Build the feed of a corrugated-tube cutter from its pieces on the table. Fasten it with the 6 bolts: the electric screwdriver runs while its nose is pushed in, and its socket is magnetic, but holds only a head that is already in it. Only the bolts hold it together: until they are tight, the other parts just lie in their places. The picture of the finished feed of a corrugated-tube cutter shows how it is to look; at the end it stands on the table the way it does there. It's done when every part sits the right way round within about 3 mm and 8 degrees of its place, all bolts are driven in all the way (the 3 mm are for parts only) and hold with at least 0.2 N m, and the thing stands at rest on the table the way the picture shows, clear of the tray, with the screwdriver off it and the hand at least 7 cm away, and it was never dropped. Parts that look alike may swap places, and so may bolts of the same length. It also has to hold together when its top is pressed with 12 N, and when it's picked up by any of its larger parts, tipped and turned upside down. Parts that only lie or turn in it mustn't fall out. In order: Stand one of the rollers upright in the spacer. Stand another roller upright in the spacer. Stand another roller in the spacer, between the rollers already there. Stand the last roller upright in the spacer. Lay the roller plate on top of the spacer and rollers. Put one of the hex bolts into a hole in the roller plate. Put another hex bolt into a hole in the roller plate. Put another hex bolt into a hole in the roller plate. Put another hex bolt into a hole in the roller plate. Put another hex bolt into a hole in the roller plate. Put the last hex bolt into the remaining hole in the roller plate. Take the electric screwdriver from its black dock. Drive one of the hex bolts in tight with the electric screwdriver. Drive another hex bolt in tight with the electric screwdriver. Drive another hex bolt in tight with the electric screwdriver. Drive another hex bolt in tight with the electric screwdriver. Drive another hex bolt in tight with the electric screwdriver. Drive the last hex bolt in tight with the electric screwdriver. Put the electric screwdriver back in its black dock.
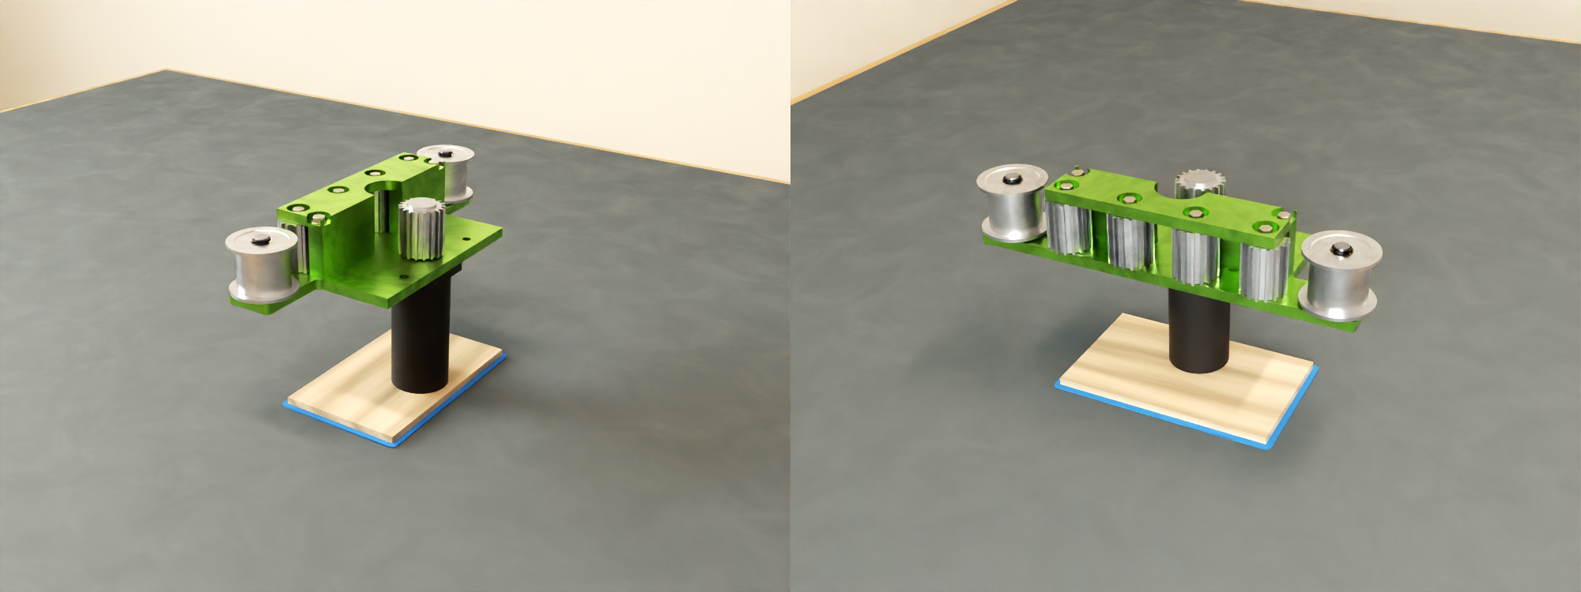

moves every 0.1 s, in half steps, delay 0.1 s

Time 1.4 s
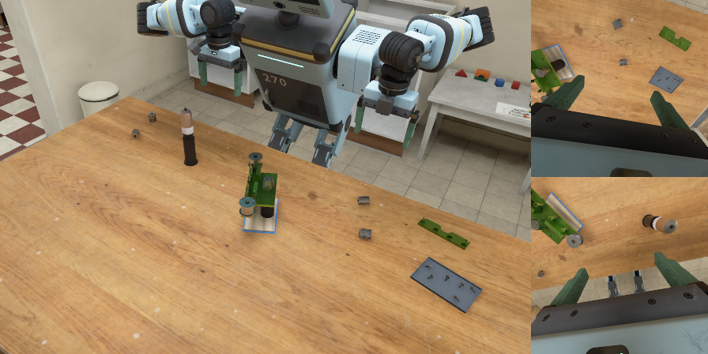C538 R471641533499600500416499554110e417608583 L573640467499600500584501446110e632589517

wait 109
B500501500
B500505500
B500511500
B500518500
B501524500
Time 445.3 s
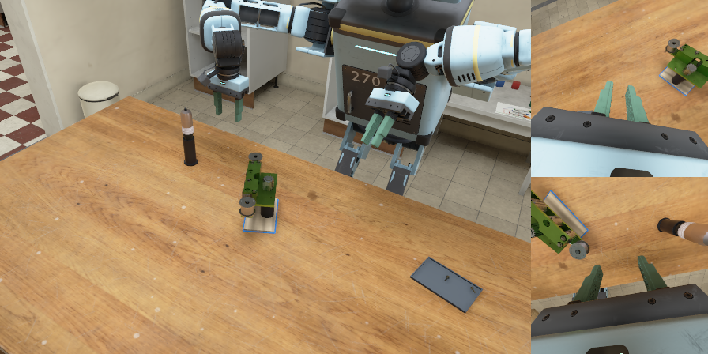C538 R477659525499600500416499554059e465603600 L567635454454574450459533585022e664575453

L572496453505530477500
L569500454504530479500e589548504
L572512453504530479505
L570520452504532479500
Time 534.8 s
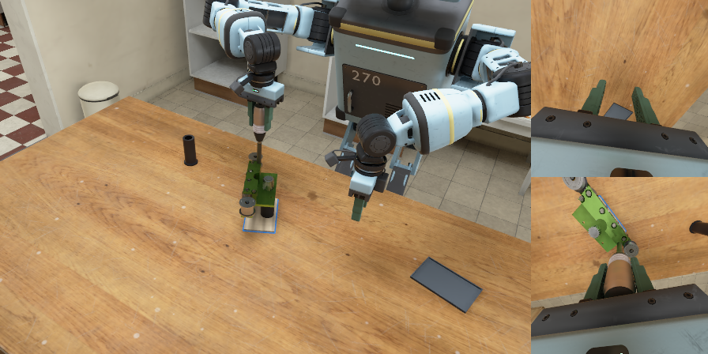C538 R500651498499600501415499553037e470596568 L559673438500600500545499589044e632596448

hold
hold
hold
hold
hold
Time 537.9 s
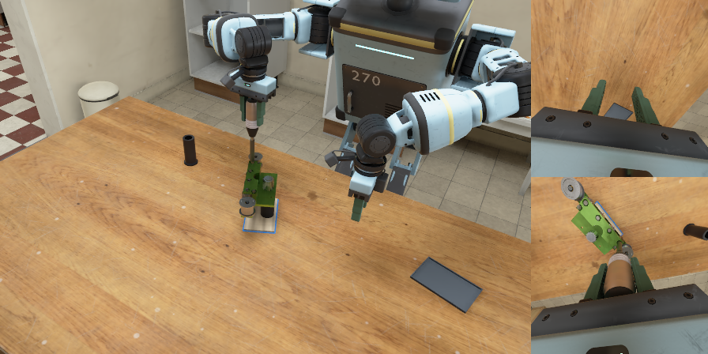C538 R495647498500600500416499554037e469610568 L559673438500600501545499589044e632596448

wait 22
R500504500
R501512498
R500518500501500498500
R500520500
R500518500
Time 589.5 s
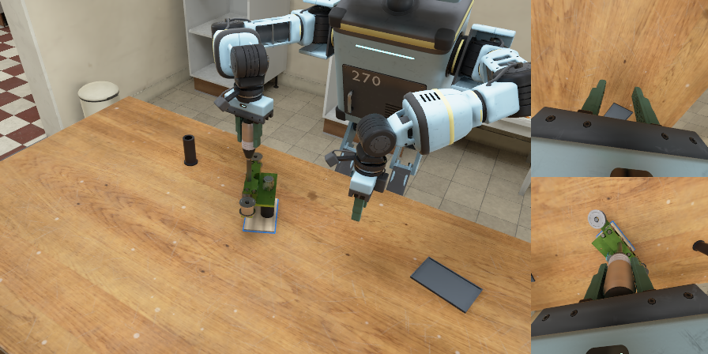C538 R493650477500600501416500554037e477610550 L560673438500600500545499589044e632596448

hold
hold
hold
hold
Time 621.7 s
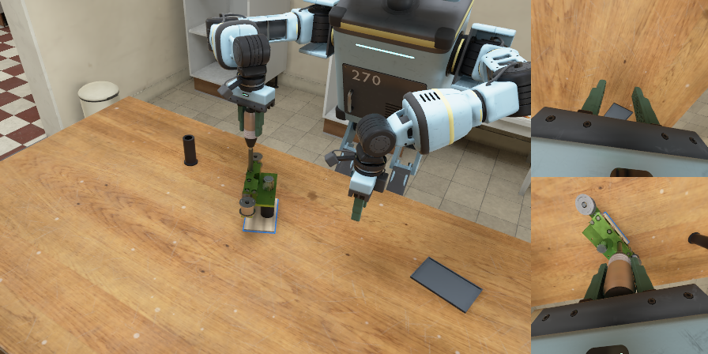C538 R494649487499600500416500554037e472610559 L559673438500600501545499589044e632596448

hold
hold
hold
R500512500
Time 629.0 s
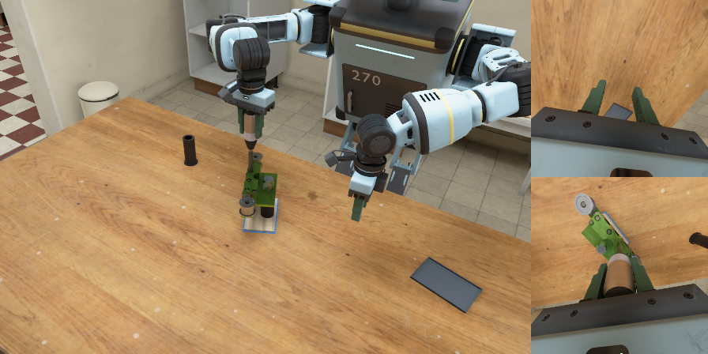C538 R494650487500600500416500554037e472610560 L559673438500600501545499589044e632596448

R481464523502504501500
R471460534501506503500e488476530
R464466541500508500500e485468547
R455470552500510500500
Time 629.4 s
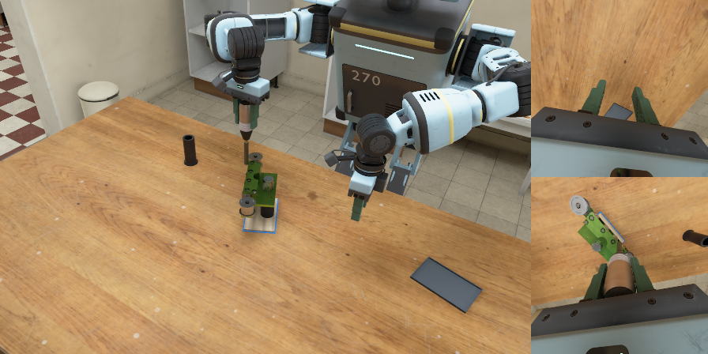C538 R490644492499600500417500556037e470607564 L559673438500600500545499589044e632596448

R446472563500510500500
R441486571500512500500
R436490571500512500500
R435496573502512501500
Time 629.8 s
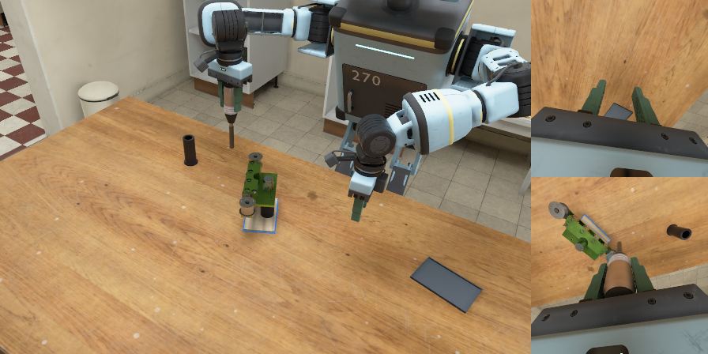C538 R477639507500600500423500563037e465605582 L559673438500600501545499589044e632596448

R434502574502512501500e493502578
R433506576500512500500
R434510574500512500500
R435518573502512501500
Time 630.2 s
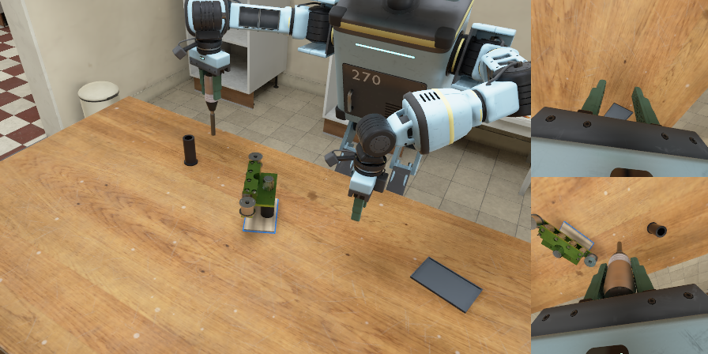C538 R462640523500600500429500570037e464606599 L559673438500600501545499589044e632596448

R437522569500512500500
R442528565500512500500
R449530558500510500500
R459532550502508501500
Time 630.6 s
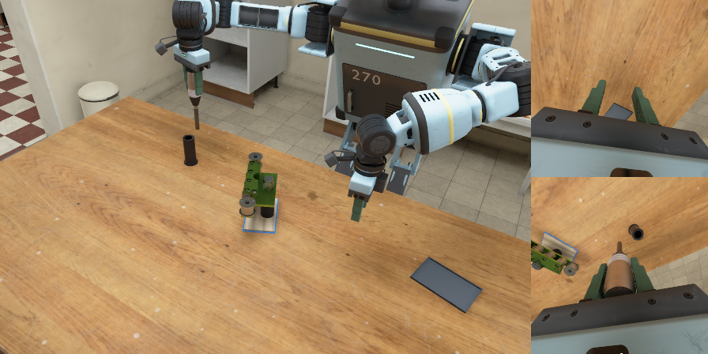C538 R449645538500600500435500576037e466609611 L559673438500600501545499589044e632596448

R465530540502508501500
R475528529500506500500
R484524518500504500500
R493520512
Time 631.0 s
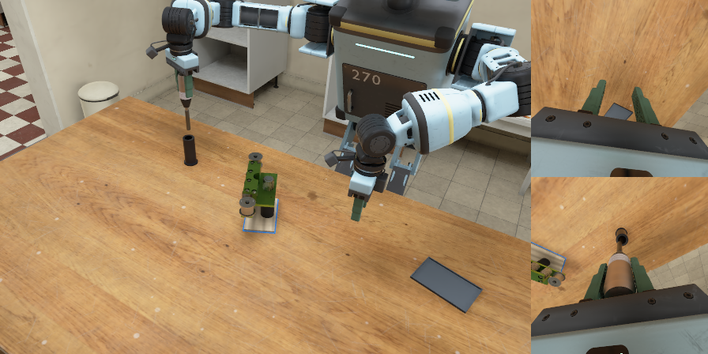C538 R442652545500600500439499579037e467611617 L559673438500600501545499589044e632596448

R498512503
hold
hold
R502498501
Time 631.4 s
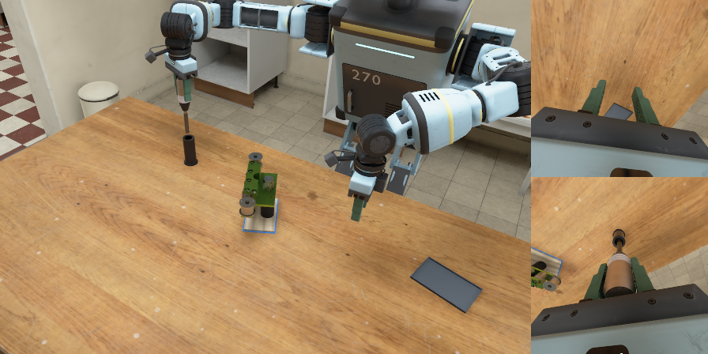C538 R442655546499600501439499579037e467612617 L559673438500600501545499589044e632596448

hold
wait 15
R500502500
R500506500
R502516501
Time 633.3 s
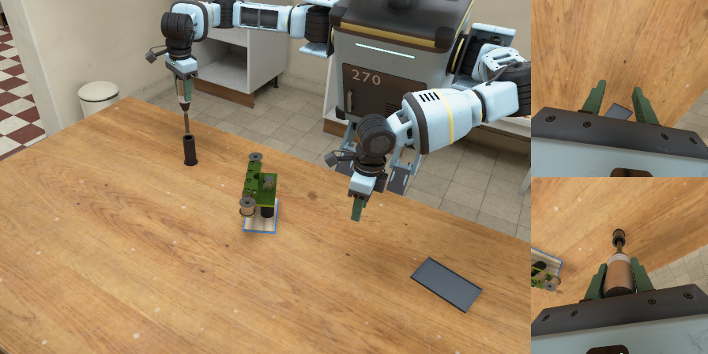C538 R442655546499600501439499579037e467612618 L559673438500600501545499589044e632596448

R503526499
R503536499
R501542498
R501546498
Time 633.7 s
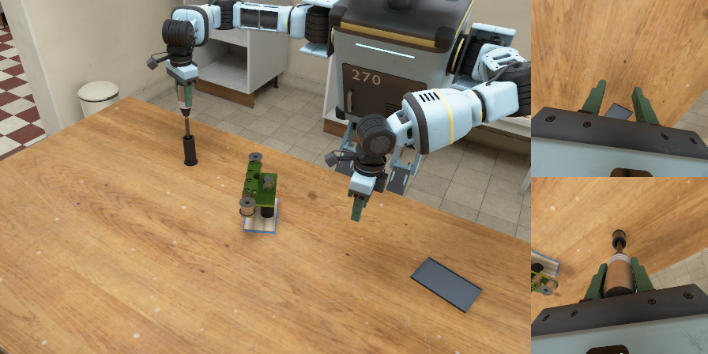C538 R442662546499600501439499579037e467613618 L559673438500600501545499589044e632596448

R503550499
R503550499
R502550501
R500544500
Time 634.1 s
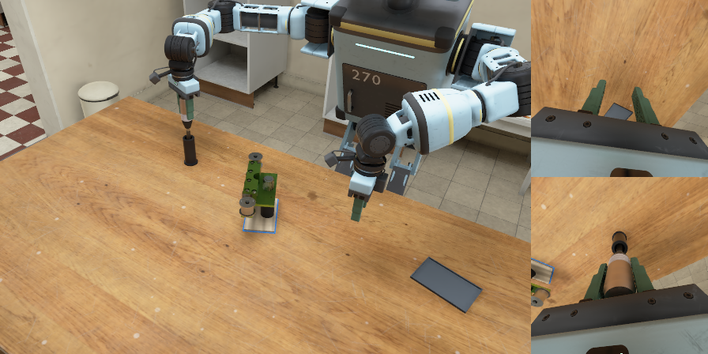C538 R442673546499600501439499579037e467616618 L559673438500600501545499589044e632596448

R499538502
R500528500
R500518500e499496497
R500508500
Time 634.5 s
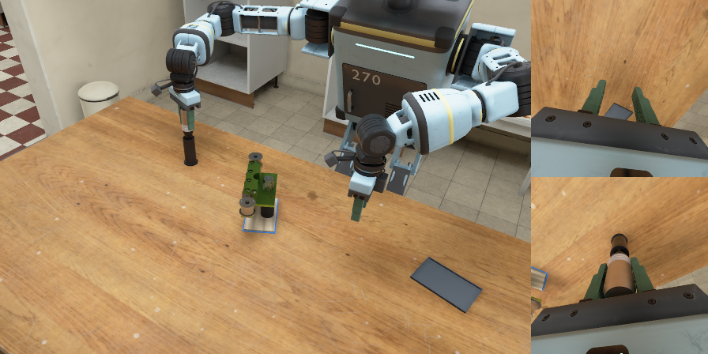C538 R442681546499600501439499579037e467617618 L559673438500600501545499589044e632595448

R500504500
R502504501501500498500
hold
hold
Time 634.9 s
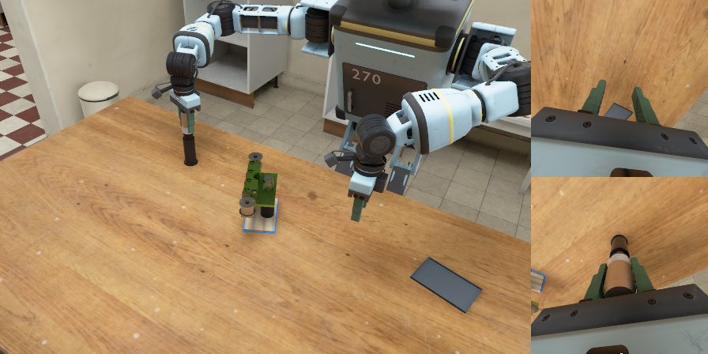C538 R442683546500600501439499579037e467616617 L559673438500600501545499589044e632595448

hold
hold
R503500499498500499519
hold
hold
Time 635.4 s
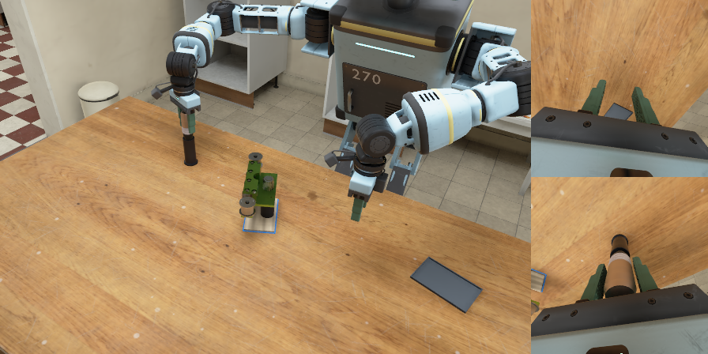C538 R442683546500600500439500579056e467616618 L559673438500600501545499589044e632595448

hold
hold
R499492502
R499480502
R500460500
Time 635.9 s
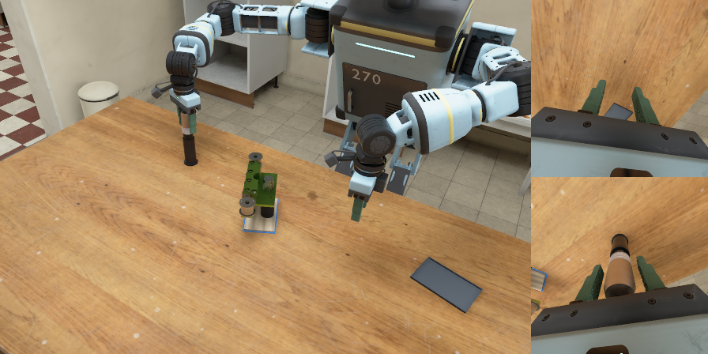C538 R442681546500600500439500579056e467616618 L559673438500600501545499589044e632595448

R500444500
R498430499
R498420499
R501424498
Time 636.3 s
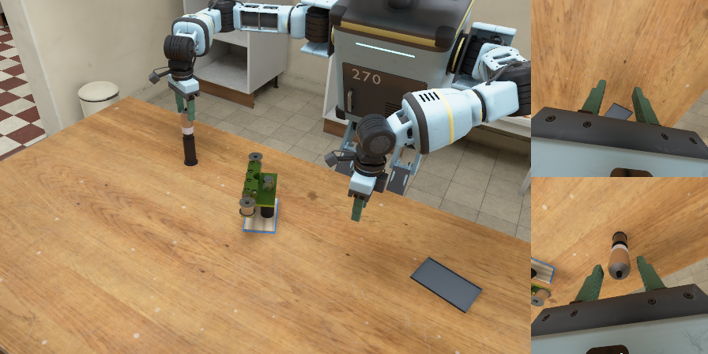C538 R442668546500600500439500580056e468614619 L559673438500600501545499589044e632595448

R501434498
R500452500
R500468500
R502484501
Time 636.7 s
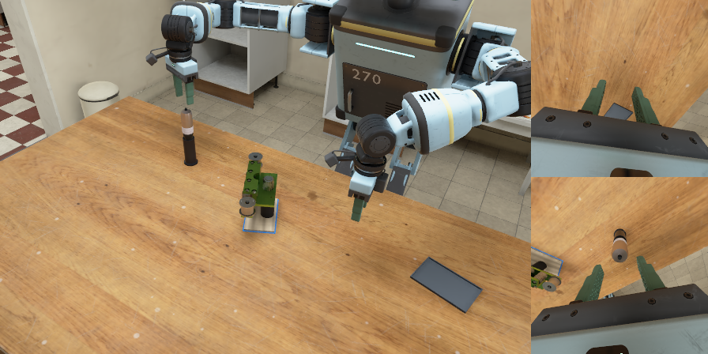C538 R442655546500600500439500579056e467612618 L559673438500600501545499589044e632595448

hold
hold
hold
hold
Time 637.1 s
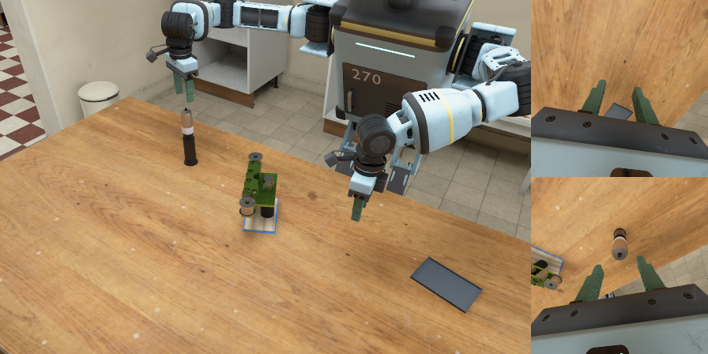C538 R442654546500600500439500580056e467611618 L559673438500600501545499589044e632595448

hold
hold
hold
hold
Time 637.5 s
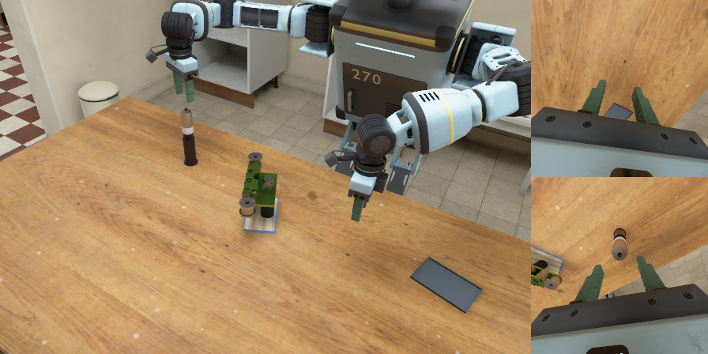C538 R442654546500600500439500580056e467611618 L559673438500600501545499589044e632595448

done
